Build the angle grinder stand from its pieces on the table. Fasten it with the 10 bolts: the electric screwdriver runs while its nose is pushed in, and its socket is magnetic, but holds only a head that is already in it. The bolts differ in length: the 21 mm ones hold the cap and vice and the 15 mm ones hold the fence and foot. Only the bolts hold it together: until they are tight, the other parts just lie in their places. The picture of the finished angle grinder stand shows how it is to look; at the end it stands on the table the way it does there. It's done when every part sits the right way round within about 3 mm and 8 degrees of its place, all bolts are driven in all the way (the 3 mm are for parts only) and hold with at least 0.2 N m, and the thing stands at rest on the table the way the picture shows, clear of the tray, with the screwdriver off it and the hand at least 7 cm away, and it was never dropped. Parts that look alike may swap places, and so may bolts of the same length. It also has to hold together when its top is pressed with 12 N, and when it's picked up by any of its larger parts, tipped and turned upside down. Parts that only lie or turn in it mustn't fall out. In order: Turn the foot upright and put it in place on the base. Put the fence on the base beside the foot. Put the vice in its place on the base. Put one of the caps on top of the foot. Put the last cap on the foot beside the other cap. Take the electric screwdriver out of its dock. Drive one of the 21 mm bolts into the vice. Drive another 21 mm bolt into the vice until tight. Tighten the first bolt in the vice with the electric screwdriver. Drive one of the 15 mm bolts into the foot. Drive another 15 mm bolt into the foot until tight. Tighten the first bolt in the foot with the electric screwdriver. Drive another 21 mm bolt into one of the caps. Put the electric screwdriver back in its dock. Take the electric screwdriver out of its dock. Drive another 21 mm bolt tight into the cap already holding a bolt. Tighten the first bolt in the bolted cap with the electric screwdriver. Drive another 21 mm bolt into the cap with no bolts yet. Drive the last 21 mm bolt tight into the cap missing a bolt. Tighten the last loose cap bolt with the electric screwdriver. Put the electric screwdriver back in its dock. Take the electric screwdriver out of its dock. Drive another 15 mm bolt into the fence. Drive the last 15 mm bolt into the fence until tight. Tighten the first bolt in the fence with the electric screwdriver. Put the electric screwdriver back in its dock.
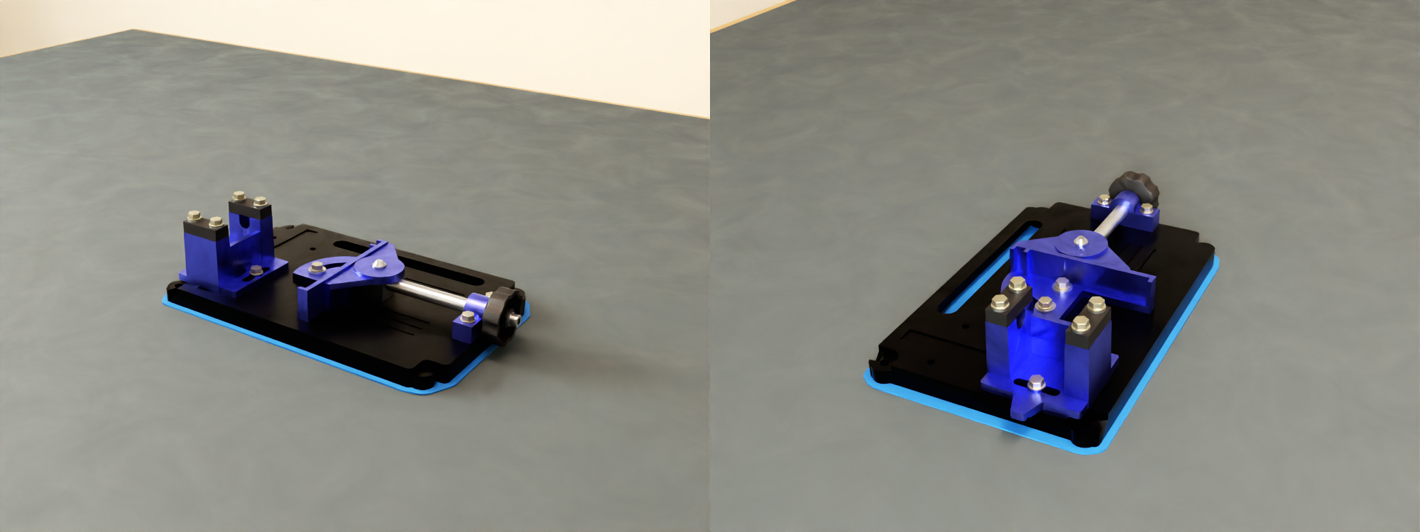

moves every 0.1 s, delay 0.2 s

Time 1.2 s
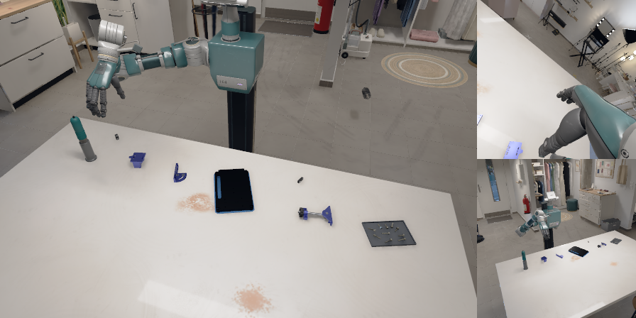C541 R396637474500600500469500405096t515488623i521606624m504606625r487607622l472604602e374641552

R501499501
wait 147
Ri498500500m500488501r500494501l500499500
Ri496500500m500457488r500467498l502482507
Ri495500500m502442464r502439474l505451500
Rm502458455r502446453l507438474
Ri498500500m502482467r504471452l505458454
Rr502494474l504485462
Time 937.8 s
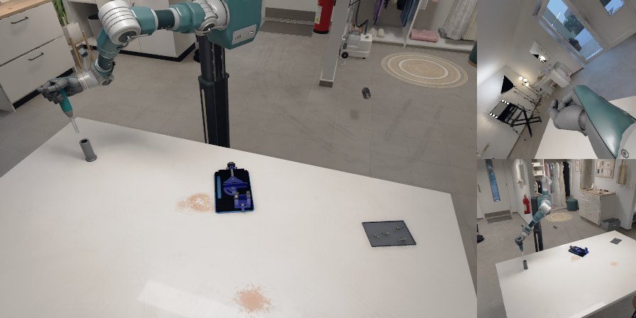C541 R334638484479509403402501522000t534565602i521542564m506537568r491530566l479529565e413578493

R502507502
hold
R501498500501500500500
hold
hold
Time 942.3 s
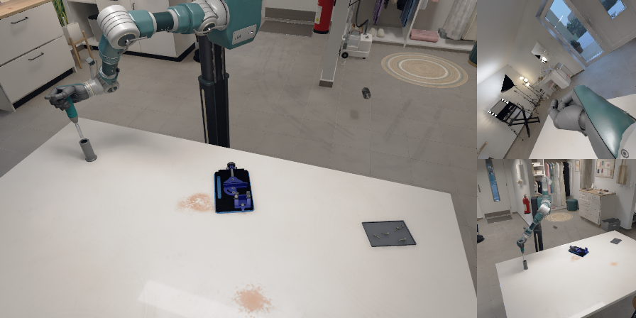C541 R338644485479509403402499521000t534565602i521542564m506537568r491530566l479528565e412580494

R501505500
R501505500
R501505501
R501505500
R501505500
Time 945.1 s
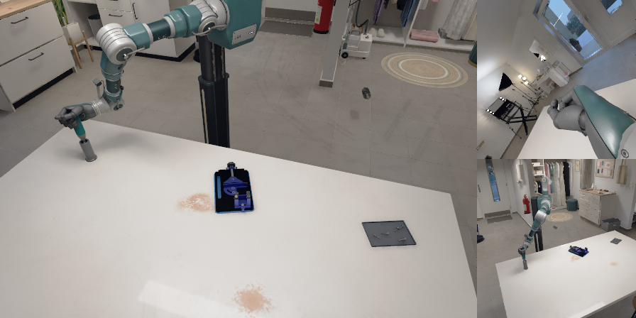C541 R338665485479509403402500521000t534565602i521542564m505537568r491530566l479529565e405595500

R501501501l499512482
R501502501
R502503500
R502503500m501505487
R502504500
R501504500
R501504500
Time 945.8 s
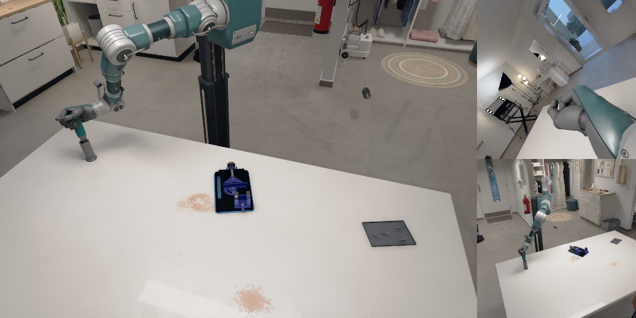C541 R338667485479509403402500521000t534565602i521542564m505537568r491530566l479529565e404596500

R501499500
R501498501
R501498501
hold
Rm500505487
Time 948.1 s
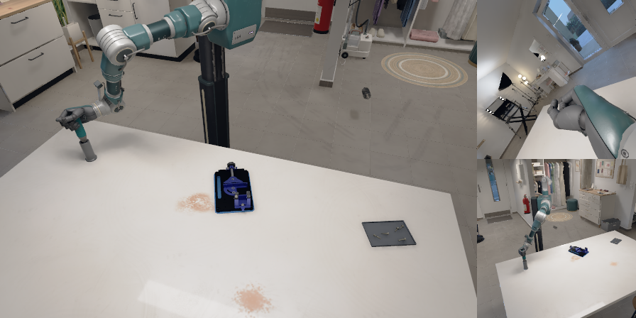C541 R338667484479509403402500521000t534565602i521542564m505537568r491530566l479529565e404596500

R502503501
R501502500
R501502500
R501503500
R502503500
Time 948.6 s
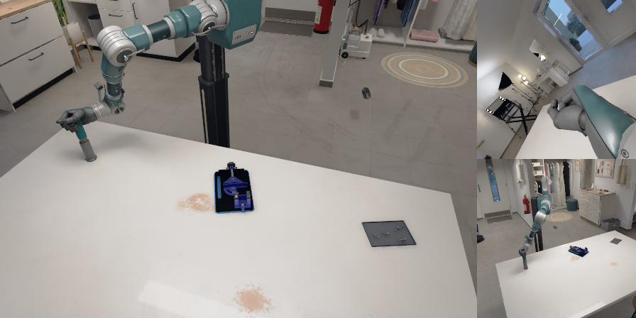C541 R338669483479509403402500521000t534565602i521541564m505537568r491530566l479529565e404597501

R502503500
R501498500
hold
hold
hold
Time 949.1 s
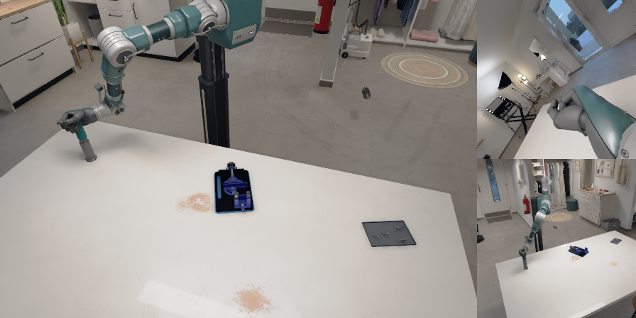C541 R338670483479510403402500521000t534565602i520541564m505537568r491530566l479529565e404598501

hold
R502499500
Rr500510485
R502499500
hold
hold
hold
hold
hold
Rm501505487
hold
hold
hold
hold
hold
hold
hold
Rm500505487
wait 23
R502499500500500500500i500501500m500501498r499505494l500505492
Rt502502499i500500503
Rt512504499i501504513m500504506r499505497l500505493
Rt523516492i502517527m500514523r499511511l499506500
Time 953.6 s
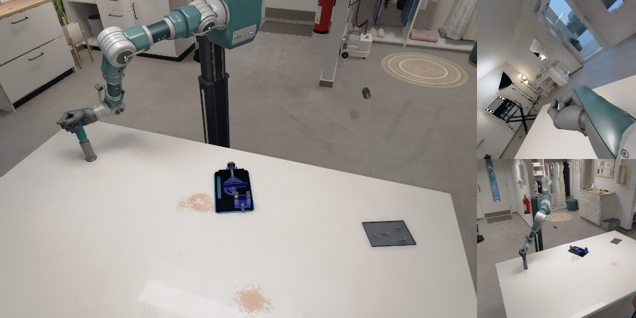C541 R338670483480509403402500521000t535565602i521542565m505537570r490531568l478529567e404598501

Rt525525482i502533535m500529534r497525526l495517513
Rt517524480m498537531r497537532l492528518
Rt506518483m498528517r497532523l495531515
Rt501507492i500509503m501515506r499519510l496523509
Rt499503498i500507501m501510502r500509503l497509504
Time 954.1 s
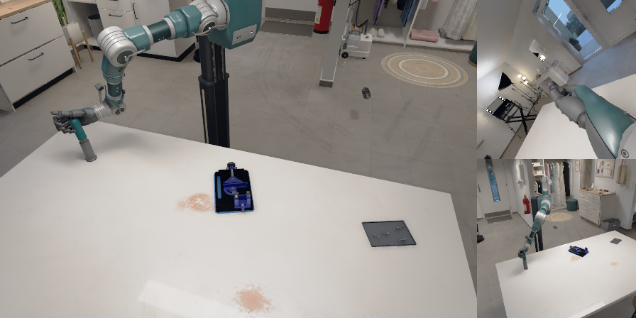C541 R338670484479509403402500521000t565593582i523574604m504575609r487566603l472557587e404598501

Rr500507501l498505502
Rr500505501l498502501
R500499502m500501500
R499499505499500500500
R496499510
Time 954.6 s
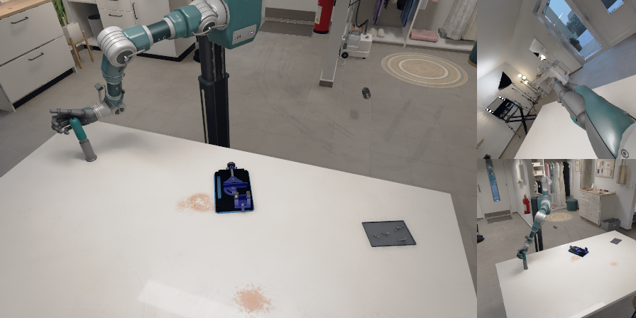C541 R338670484479510403402500521000t564596580i523581605m505584611r487578606l468569591e404598501

R494499515499500500500
R491498520498500501500
R488498524498500501500
R486498529497500501500
R484499534497500500500
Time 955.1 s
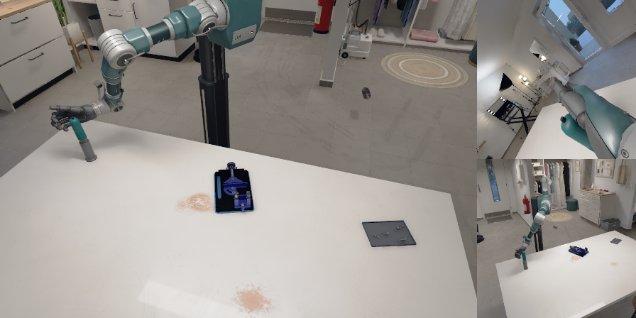C541 R334669491479507402402500521000t564596580i523581605m505584611r487578606l468569591e402602503

R483498536497500500500
R483497535497501500500
R485497531497501501500
R487497526
R492498517499500500500
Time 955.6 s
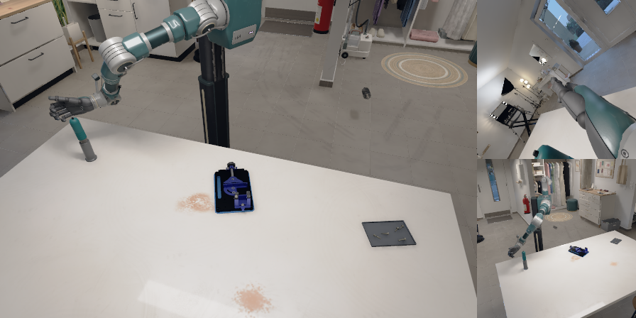C541 R325668508479502402402500521000t564596580i523581605m505584611r487578606l468569591e398611511

R498498508499500500500
hold
hold
hold
hold
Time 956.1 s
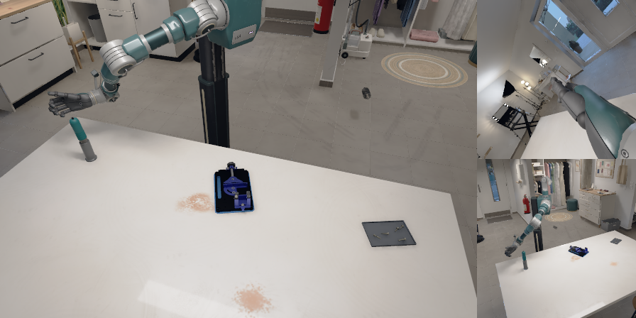C541 R323668513479501402402500521000t564596580i523581605m505584611r487578606l468569591e397613514

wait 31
R503500498
R506500492
R511501485
R517502479501500500500
R521502474
R522502472502500501500
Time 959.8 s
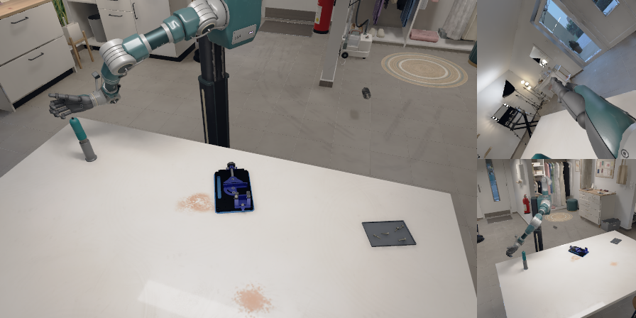C541 R326669508479501402402500521000t564596580i523581605m505584611r487578606l468569591e398611511

R521502472
R518502476
R514501482
R509500491
R504499497
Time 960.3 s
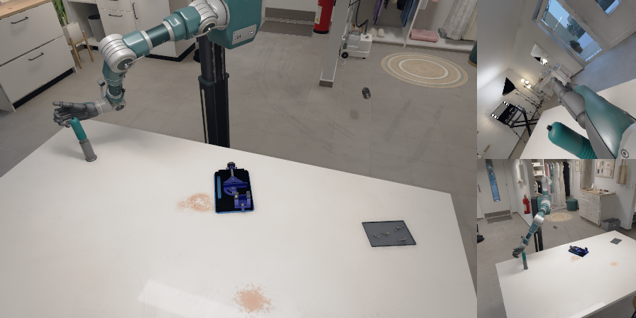C541 R335670495479503402402499521000t564596580i523581605m505584611r487578606l468569591e401605505

hold
hold
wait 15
R503499498
R507499494
R511499490501500500500
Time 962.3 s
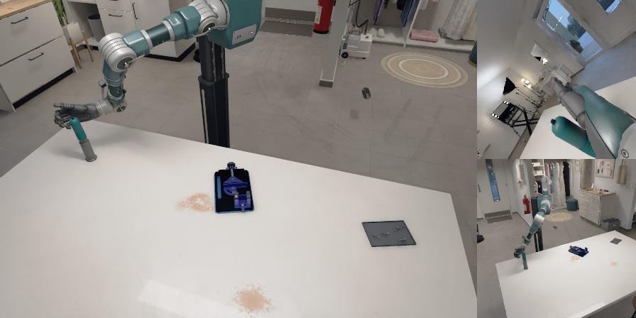C541 R336670494479503402402499521000t564596580i523581605m505584611r487578606l468569591e402604505

R513500488
R512500488
R510500490
R507500493
R505500495
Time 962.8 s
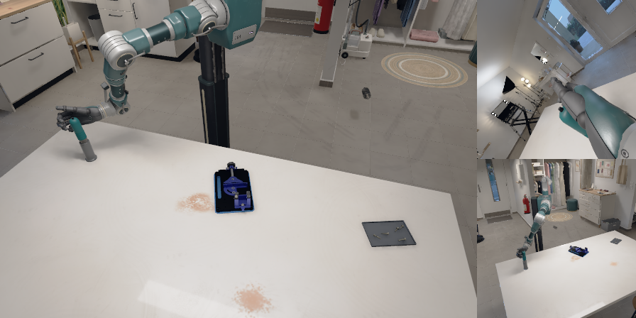C541 R341670489479504402402499521000t564596580i523581605m505584611r487578606l468569591e403601503

R504499497
R503499499
hold
Rl500499500
hold
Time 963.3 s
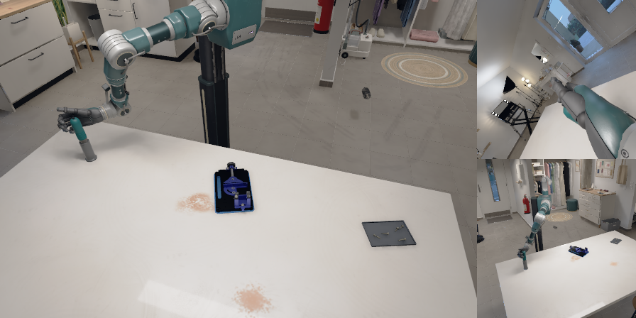C541 R342670487479504402402499521000t564596580i523581605m505584611r487578606l468569591e403601502

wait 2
Rt500497502i500492498m500496499
Rt497490509i499473486m500479492r500489496l500498499
Rt488481517i498467474m500463478r502470483l503484493
Rt476477517i498473465m500465463r503463464l506473480
Rt477481511i499487476m500478464r504474459l507473470
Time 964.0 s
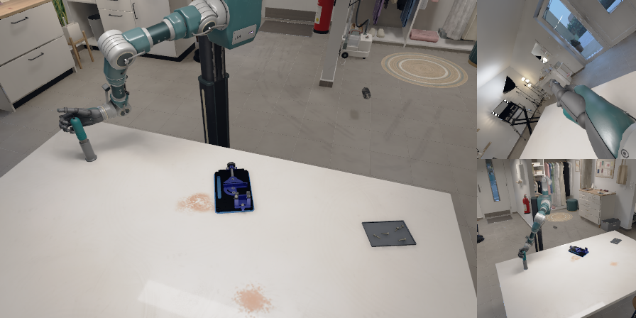C541 R342670487479504402402499521000t559586590i522555591m505562602r486564600l469564589e403601502

R502500501500500500500t485488507l506482473
R504500503t494496501i500501493m500499487r500499482l506494475
R504500503t498497500i499501494m500502491r499504484l504499478
Rt499498499i499502494m500503491r499506486l504501478
R501500500t499499500i499503493m500504491r499507484l504503477
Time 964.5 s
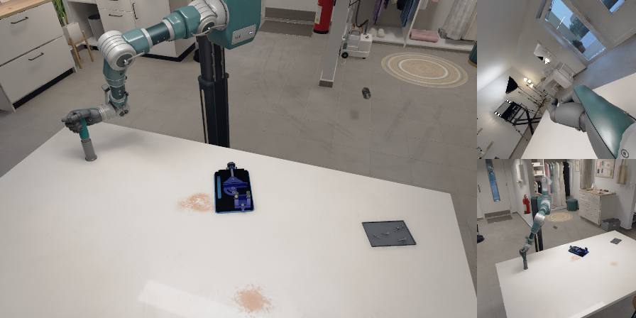C541 R342670487480502402402497520000t536567601i521539568m505536571r491532570l475536573e403601502

R495500495t499499500m500505490r499509485l504504476
R492498492t498499500i500504493m500505489r499510484l504504475
R496495494m500506488r499511483l504505474
R500489497t497500501i500505492m500507488l504505474
R501483498500501499500i500506492m500508488r499512483
